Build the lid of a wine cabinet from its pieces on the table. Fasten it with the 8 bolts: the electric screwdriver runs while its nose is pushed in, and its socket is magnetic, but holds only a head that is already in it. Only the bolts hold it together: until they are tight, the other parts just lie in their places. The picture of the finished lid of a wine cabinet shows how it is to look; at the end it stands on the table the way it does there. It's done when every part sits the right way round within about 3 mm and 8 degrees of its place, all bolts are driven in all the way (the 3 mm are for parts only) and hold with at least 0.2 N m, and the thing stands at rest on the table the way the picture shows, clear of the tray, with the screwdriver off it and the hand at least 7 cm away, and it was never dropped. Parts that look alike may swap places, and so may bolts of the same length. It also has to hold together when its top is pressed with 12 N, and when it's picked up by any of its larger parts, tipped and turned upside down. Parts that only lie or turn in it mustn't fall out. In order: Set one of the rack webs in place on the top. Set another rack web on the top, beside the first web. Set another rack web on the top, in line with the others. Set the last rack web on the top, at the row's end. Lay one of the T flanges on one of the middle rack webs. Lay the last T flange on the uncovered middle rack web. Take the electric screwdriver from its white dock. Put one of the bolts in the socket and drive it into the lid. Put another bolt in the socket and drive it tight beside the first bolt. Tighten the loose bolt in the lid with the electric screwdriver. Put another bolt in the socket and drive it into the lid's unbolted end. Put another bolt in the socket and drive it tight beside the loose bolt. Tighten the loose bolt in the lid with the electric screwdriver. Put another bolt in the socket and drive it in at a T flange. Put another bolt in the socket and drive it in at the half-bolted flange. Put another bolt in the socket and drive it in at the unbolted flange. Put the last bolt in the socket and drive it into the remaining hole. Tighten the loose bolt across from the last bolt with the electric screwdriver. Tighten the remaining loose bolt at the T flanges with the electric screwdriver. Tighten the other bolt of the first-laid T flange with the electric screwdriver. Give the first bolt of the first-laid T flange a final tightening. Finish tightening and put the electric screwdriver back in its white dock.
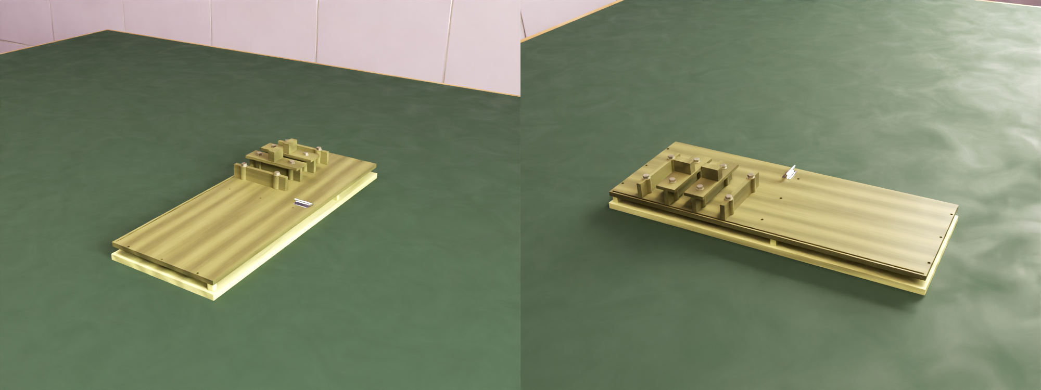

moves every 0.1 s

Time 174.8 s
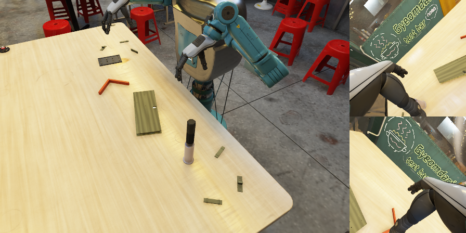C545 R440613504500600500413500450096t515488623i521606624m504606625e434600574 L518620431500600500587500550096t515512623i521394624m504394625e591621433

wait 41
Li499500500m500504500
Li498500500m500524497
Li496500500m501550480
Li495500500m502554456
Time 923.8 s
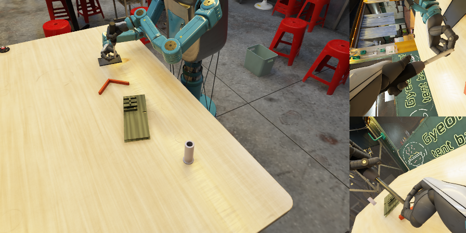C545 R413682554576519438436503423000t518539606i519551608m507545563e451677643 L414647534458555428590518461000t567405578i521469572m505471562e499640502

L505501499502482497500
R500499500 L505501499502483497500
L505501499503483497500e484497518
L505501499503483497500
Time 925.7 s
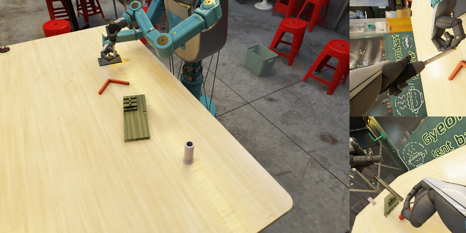C545 R413681554576519438436503423000t518539606i519551609m507545563e451677643 L419646533486560421599513493000t568405578i521469572m505471562e489638512

hold
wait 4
Ri501495497
hold
hold
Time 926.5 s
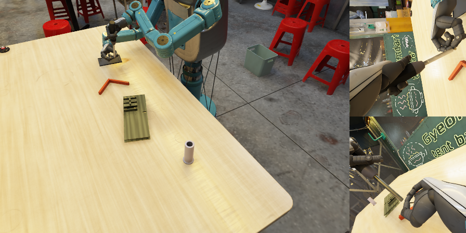C545 R413681554576519438436503423000t518539606i520551608m507545563e451677643 L419646533486560421599513493000t568405578i521469572m505471562e489638512

L501499500
L504499497503500503500
L508500494506499506500
L511503491507499508500
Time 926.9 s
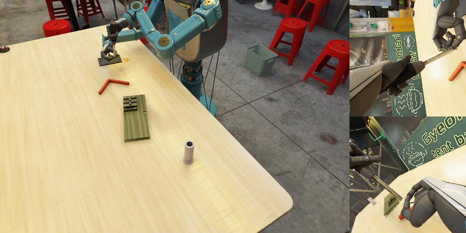C545 R413681554576519438436503423000t518539606i520551608m507545563e451677643 L420646532484562423598517494000t568405578i521469572m505471562e491640510

L512505490508499509500
L512506490508499509500
L513507491508499509500
L512507493507499508500
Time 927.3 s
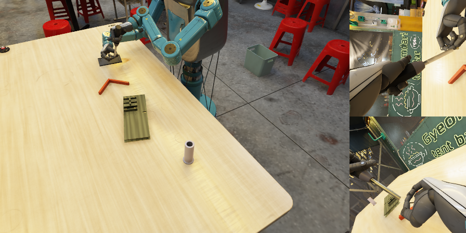C545 R413681554576519438436503423000t518539606i520551608m507545563e451677643 L425649528476568430595531497000t568405578i521469572m505471562e499645505

L509506494506500506500
L505503496504500504500
hold
hold
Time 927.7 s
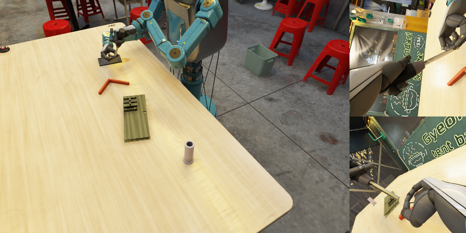C545 R413681554576519438436503423000t518539606i520551608m507545563e451677643 L427650527472570434593537499000t568405578i521469572m505471562e504648502

hold
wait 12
R501499499
R502496496i500495496
R502493494
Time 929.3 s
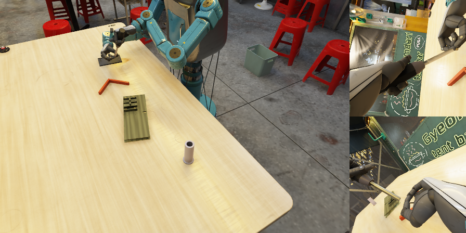C545 R414680553576519438436503423000t518539606i519551608m507545563e451677643 L427650527472570434593537499000t568405578i521469572m505471562e504648502

R502492495t501504498
R502494498i501496497
R501495499
R501496499
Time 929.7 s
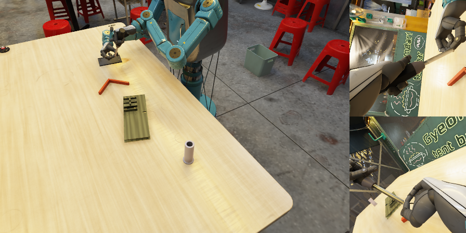C545 R414678552576520438436503423000t518539606i519551608m507545563e451676642 L427650527472570434593537499000t568405578i521469572m505471562e504648502

R501496499
R501496499
hold
R501497499t501504498
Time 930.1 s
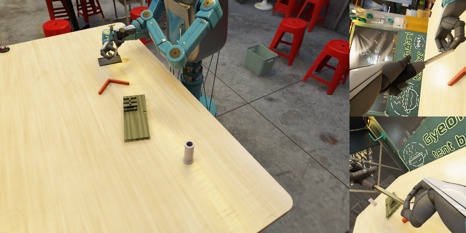C545 R414677552576520438436503423000t518539606i519551608m507545563e451676642 L427650526472570434593537500000t567405578i521469572m505471562e504648502

hold
hold
R501497499
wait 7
L499501501500501499500
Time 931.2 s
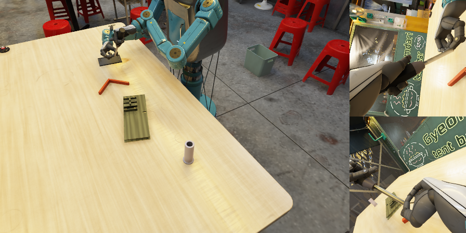C545 R414677552576520438436503423000t518539606i519551608m507545563e451676642 L427650526472570434593537499000t567405578i521469572m505471562e504648502

L498501501499502499500
L496499502498503499500
L494497504496503498500
L493495507494504496500
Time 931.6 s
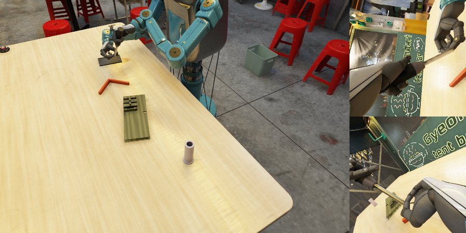C545 R414677552576520438436503423000t518539606i519551608m507545563e451676642 L425649527470568433593535494000t567405578i521469572m505471562e504647502

L492493508493504495500
R501499499 L492492509492503494500e485486505
L491493510491503494500
L491493510491503494500
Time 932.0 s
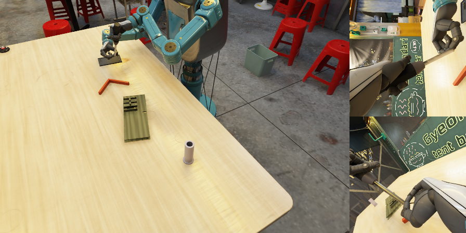C545 R414677552576520438436503423000t518539606i519551608m507545563e451676642 L422645530472562427595526486000t567405578i521469572m505471562e498642504

L492494510492503495500
L492494511492504495500
R501499499 L493494511492504495500
L494495509494506497500
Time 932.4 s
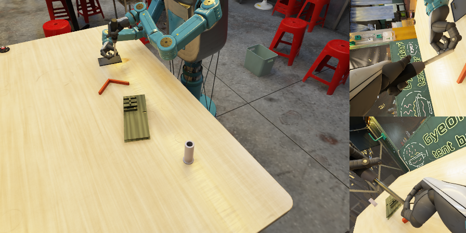C545 R415677552576519438436503423000t518539606i519551608m507545563e451676642 L419642533472555421596518478000t567405578i521469572m505471562e493638507

L495498505496510500500
L495499502497514503500
L495500501498516504500
L495500502498516504500
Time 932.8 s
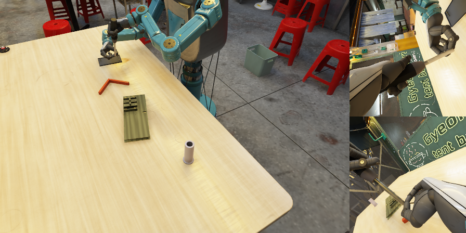C545 R415677551576520438436503423000t517539606i519551608m507545563e451676642 L416641534455550426589519459000t568405578i521469572m505471562e497638502

L495499503498516503500
L495499503498517503500
R501497499 L495499503498517504500e518495483
Ri501496498 L495499503498516504500
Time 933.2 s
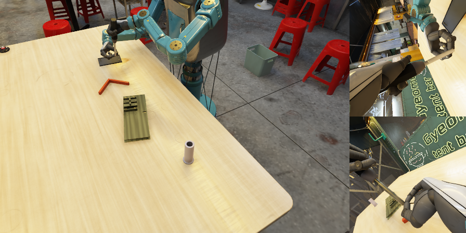C545 R415677551576520438436503423000t517539606i519551607m507545563e451676642 L413641536437545437576520438000t568405578i521469572m505471562e504637495

L495499503497516504500
L495499504497516504500
L496500504498516504500
L496500504498516504500
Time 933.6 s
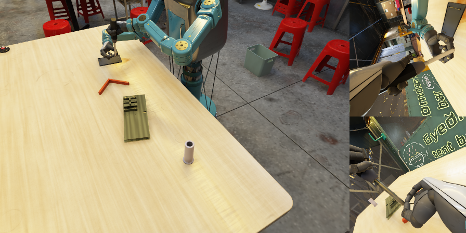C545 R415677552576520438436503423000t516538607i520551607m507545563e451676642 L411640538422539452559520422000t568405578i521469572m505471562e511634490

Rt503505497 L497499504497516504500
L497499504497517504500
Ri500497499 L497499504498516504500
L498500503499511503500
